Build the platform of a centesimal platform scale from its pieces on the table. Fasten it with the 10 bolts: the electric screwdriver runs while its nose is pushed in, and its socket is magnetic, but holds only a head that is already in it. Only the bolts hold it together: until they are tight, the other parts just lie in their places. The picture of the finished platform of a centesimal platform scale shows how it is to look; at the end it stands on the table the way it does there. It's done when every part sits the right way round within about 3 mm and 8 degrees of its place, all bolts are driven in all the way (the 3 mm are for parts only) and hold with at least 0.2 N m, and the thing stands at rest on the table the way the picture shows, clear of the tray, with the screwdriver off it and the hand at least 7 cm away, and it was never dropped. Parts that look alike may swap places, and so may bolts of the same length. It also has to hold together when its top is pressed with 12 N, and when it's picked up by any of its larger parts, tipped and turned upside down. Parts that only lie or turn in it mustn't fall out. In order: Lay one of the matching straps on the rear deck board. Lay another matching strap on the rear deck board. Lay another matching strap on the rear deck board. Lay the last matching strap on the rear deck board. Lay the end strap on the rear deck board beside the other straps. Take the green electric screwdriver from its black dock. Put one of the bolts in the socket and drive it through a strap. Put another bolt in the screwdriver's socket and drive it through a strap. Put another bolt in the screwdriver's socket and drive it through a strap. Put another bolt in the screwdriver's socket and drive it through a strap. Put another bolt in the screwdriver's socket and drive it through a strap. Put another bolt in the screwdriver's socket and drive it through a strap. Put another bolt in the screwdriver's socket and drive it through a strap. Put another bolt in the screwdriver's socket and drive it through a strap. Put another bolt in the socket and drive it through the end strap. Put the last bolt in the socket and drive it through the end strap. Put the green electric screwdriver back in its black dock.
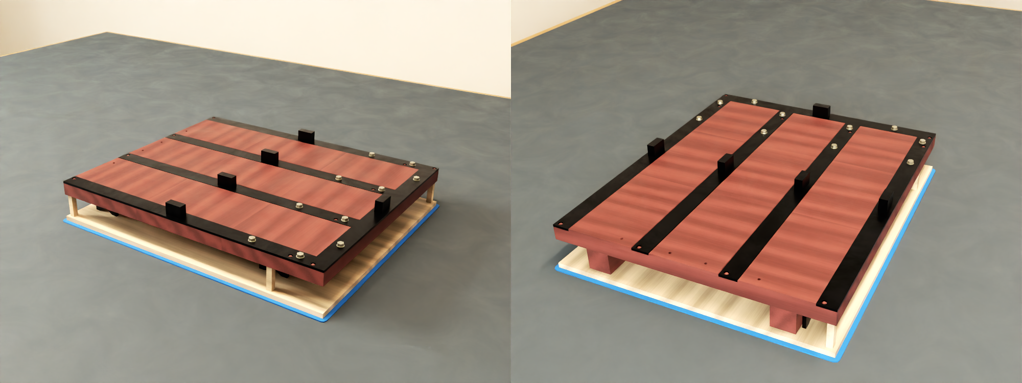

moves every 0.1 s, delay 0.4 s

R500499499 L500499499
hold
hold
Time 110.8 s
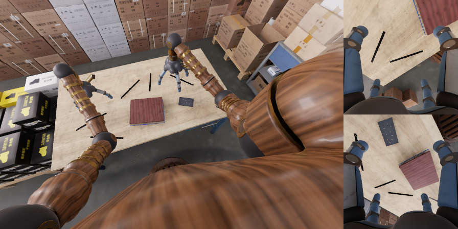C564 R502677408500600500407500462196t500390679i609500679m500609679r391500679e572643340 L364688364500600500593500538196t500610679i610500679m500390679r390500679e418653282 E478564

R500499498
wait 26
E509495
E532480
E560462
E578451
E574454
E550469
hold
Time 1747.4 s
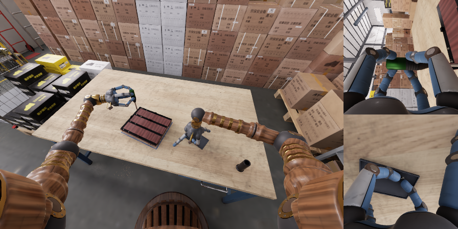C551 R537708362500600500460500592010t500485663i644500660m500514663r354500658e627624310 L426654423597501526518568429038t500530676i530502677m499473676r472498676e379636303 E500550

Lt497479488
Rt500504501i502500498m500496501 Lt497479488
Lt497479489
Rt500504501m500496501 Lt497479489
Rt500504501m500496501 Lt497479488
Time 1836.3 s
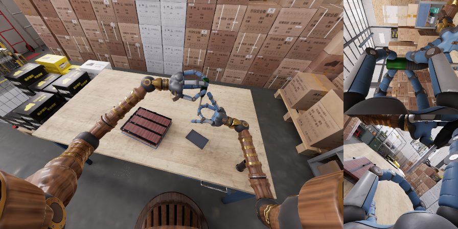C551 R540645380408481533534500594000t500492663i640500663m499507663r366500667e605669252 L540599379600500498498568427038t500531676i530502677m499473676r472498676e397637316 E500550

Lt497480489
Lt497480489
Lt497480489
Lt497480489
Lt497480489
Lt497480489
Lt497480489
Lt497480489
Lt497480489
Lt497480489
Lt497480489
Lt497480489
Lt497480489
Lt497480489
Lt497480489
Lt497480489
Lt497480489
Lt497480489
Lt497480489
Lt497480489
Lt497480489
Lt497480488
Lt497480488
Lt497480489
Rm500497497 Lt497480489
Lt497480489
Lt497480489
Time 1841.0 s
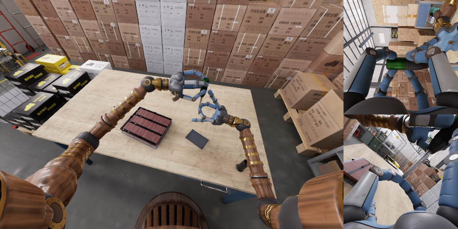C551 R541641380408481533534500594000t500493663i640500663m499507663r366500667e606668253 L540599379600500498498568427038t500530676i530502676m499473676r472498676e397637316 E500550

R500498500t500501499 Lt497480489
R497498500 Lt497480489
R498498499 Lt497480489
R500498497m501497498 Lt497480489
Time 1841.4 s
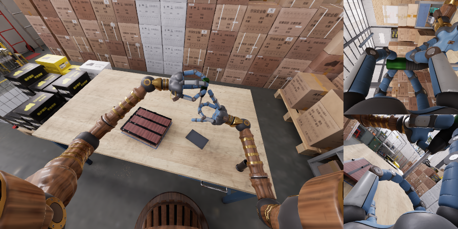C551 R541641379408481533534500594000t500493663i640500663m499507663r366500667e606669253 L540599379600500498498568427038t500530676i530502676m499473676r472498676e397637316 E500550

Lt497480489
R499497499 Lt497480489
Lt497480489
R500498499 Lt497480489
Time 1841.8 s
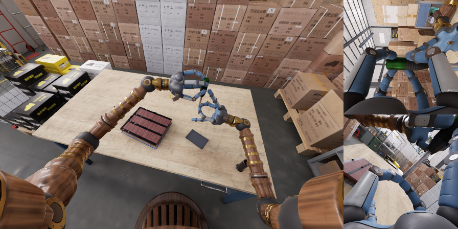C551 R540641380408481533534500594000t500492663i640500663m499507662r366500667e606668253 L540599379600500498498568427038t500530676i530502677m499473676r472497676e397637316 E500550

R500500498e504497502 Lt497480489
R500501498 Lt497480489
R500503498 Lt497480490
R499504498 Lt497480490
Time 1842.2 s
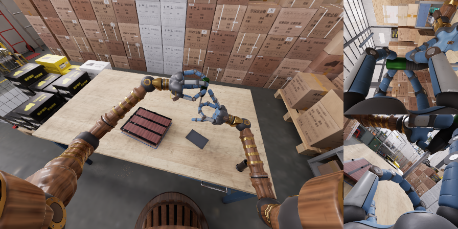C551 R541641380408481533534500594000t500492663i640500663m500507663r366500667e606668253 L540599379600500498498568427038t500530676i530502677m499473676r472497676e397637317 E500550

R499506499 Lt497480489
R499507499m499497497 Lt497480489
R499504499m499498499 Lt497480489
R499501499 Lt497480489
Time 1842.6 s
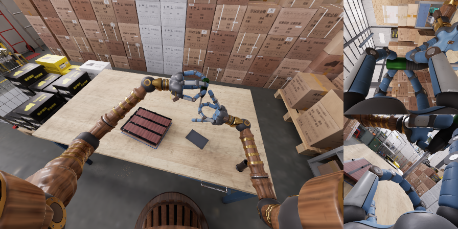C551 R541642379408481533534500594000t500492663i640500663m501507663r366500667e606668252 L540599379600500498498568427039t500531676i530502676m499473676r472498676e397637316 E500550

Lt497480489
R499499498 Lt497480489
Lt497480489
Lt497480489
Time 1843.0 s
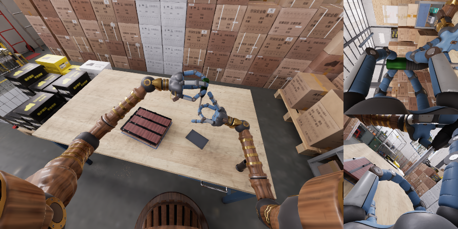C551 R541644380408481533534500594000t500493662i640500663m500506662r366500667e605669252 L540599379600500498498568427039t500531676i530502677m499473676r472498676e397637316 E500550

Lt497480489
Lt497480489
Lt497480489
Lt497480489
Lt497480489
Lt497480489
Lt497480489
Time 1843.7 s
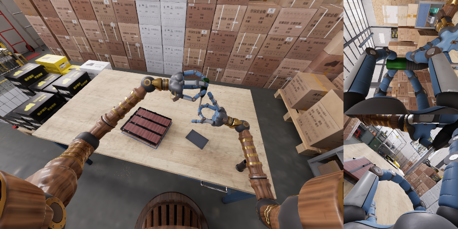C551 R541644379408481533534500594000t500493662i640500663m500506662r366500667e605669252 L540599379600500498498568427039t500531676i530502677m499473676r472498676e397637316 E500550

Lt497480489
Lt497480489
Lt497480489
Lt497480489
Lt497480489
Lt497480489
Lt497480489
Lt497480489
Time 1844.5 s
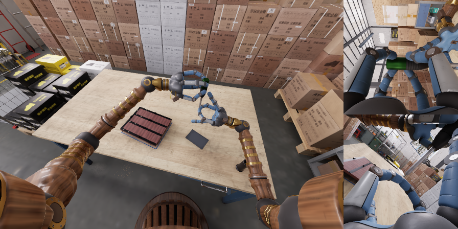C551 R541644379408481533534500594000t500493662i640500663m500506662r366500667e605669252 L540599379600500498498568427039t500531676i530502677m499473676r472498676e397637316 E500550

Lt497480489
Lt497480489
Lt497480489
Lt497480489
Lt497480489
Lt497480489
Lt497480489
Lt497480489
Lt497480489
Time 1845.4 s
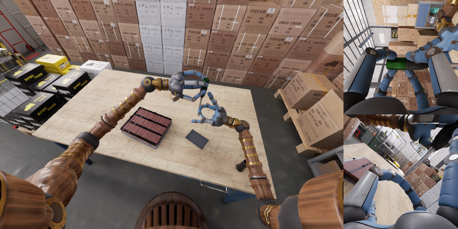C551 R541644379408481533534500594000t500493662i640500663m500506662r366500667e605669252 L540599379600500498498568427039t500531676i530502677m499473676r472498676e397637316 E500550

Lt497480489
Lt497480489
Lt497480489
Lt497480489
Lt497480489
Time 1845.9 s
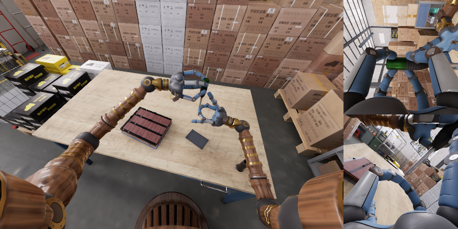C551 R541644379408481533534500594000t500493662i640500663m500506662r366500667e605669252 L540599379600500498498568427039t500531676i530502677m499473676r472498676e397637316 E500550

Lt497480489
Lt497480489
Lt497480489
Lt497480489
Lt497480489
Lt497480489
Lt497480489
Lt497480489
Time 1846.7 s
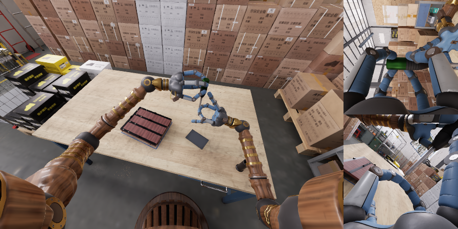C551 R541644379408481533534500594000t500493662i640500663m500506662r366500667e605669252 L540599379600500498498568427039t500531676i530502677m499473676r472498676e397637316 E500550

Lt497480489
Lt497480489
Lt497480489
Lt497480489
Lt497480489
Lt497480489
Lt497480489
Lt497480489
Lt497480489
Lt497480489
Lt497480489
Lt497480489
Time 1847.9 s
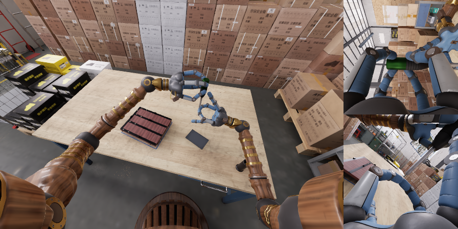C551 R541644379408481533534500594000t500493662i640500663m500506662r366500667e605669252 L540599379600500498498568427039t500531676i530502677m499473676r472498676e397637316 E500550

Lt497480489
Lt497480489
Lt497480489
Lt497480489
Lt497480489
Lt497480489
Lt497480489
Lt497480489
Lt497480489
Lt497480489
Lt497480489
R500499499t500502499m500497498r499500500 L498499499t497480489
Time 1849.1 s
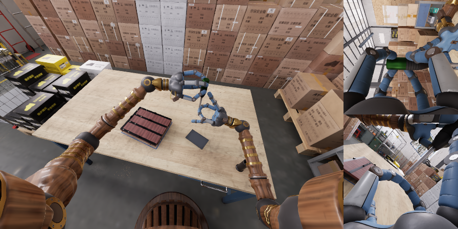C551 R541644379408481533534500594000t500493662i640500663m500506662r366500667e605669252 L540599379600500498498568427039t500531676i530502677m499473676r472498676e397637316 E500550

R507501496t500507495i499500501m500490492r501500500 L490498501t497480489
R516502492t500510492i498500501m500485488r503500502 L479498504t497480489e490499496
R524502487t500506494i500501500m500490491r500500499 L467502505t497480489
R530501481t500501498i504500496m500497497r492500494e508497488 L458508504t497480489
R532499476t500492501i507500494m500509501r488500491 L453512503t497480489
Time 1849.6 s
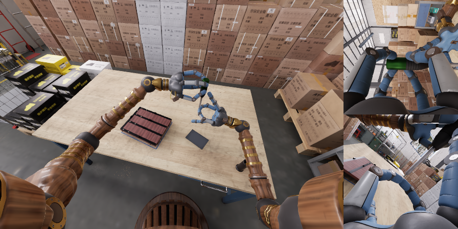C551 R541644379408481533534500594000t500493662i640500663m500506662r365500667e605669252 L540599379600500498498568427039t500531676i530502677m499473676r472498676e397637316 E500550

R532498474t500497502i506500494m500505502r489500491 L452514503500501500500t497480489e485509479
R527497477t500493501m500509502 L452516502t497480489
R522497482t500497500i502500498m500504501 L453517501t497480489
R516498486t500492500m500508500 L454516500t497480489e488505482
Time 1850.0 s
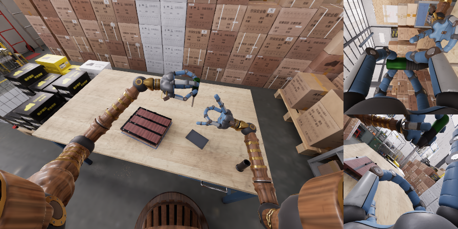C551 R551646374408481534534500594000t500494661i640500663m500505661r365500666e606669247 L527601382600500498499568427039t500531676i530502677m499473676r472498676e391639311 E500550

R511499490t500489500m500511500r499500500 L454516500500502501500t497480489
R505499494 L454516501t497480489
L454516502t497480489e490501488
L453516501t497480489
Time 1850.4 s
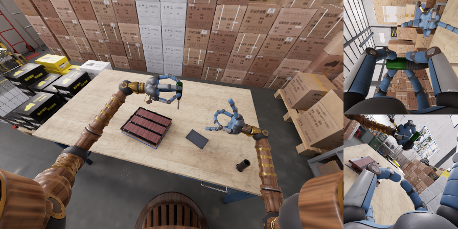C551 R564645365408481534535501594008t500486663i645500658m500513663r355500658e608668240 L506608383600500498499568427039t500531676i530502677m499473676r472498676e385645300 E500550

L452516500500501500500t497480489e489499490
L453517500500502500500t497480489
L454517501t497480489e490495495
L454516502t497480489
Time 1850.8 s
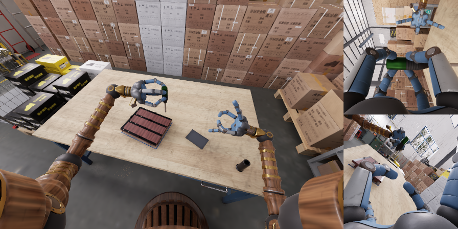C551 R567645363408481534534500594028t500476663i646500657m500523662r353500657e608668238 L486616384600500497497568427039t500531676i530502677m499473676r472498676e380646292 E500550

L453515503t497480489
L453515503t497480489e489490502
L454515502501502500500t497480489
L453515500t497480489
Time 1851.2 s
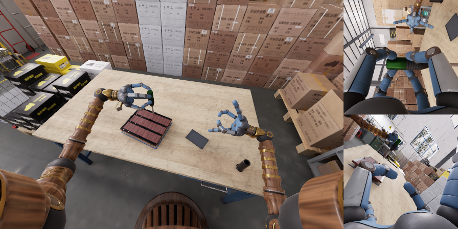C551 R567645363408481533534500594029t500476663i646500657m500524663r354500657e609668238 L465624384600500496497568427039t500531676i530502677m499473676r472498676e376646287 E500550

L453516500500501501500t497480489e489488504
L454516500t497480489
L454517499t497480489
L455517500500501500500t497480489e492483512
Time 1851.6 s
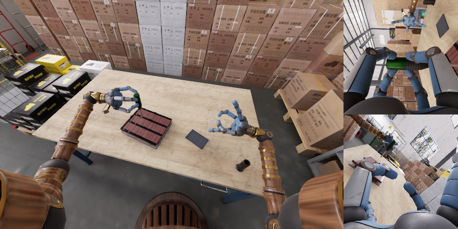C551 R567645363408481533534500594029t500476663i646500657m500524663r354500657e609668238 L442632386600499494496569427039t500531676i530502677m499473676r472498676e372643286 E500550

L458518501t497480489
L469521501500501501500t497480489
L481524500t497480489
L492520499500501501500t497480489
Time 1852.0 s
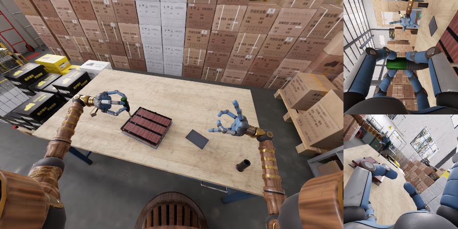C551 R567644363408481533534500594029t500476663i646500657m500524663r354500657e609668238 L423639386600500494496568427039t500531676i530502676m499473676r472498676e368640286 E500550

L499515499t497480489
L502508499t497480489
Lt497480489
Lt497480489
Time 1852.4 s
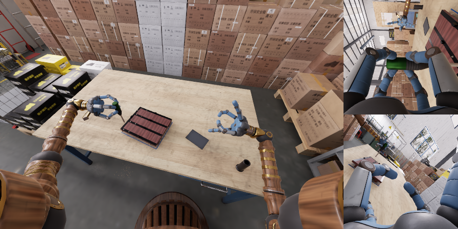C551 R567645363408481533534500594029t500476663i646500657m500524663r354500657e609668238 L408649386600499493496568427039t500531676i530502676m499473676r472498676e368635291 E500550

Lt497480489
Lt497480489
Lt497480489
Lt497480489
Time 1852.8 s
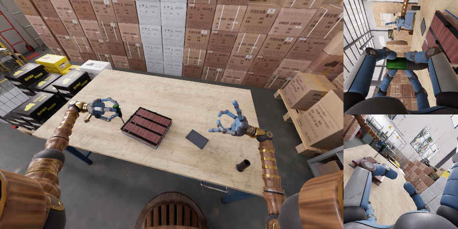C551 R567645363408481533534500594029t500476663i646500657m500524663r354500657e609668238 L408654386600500493495568427039t500531676i530502676m499473676r472498676e369635293 E500550

Lt497480489
Lt497480489
Lt497480489
Lt497480489
Lt497480489
Lt497480489
Lt497480489
Lt497480489
Lt497480489
Lt497480489
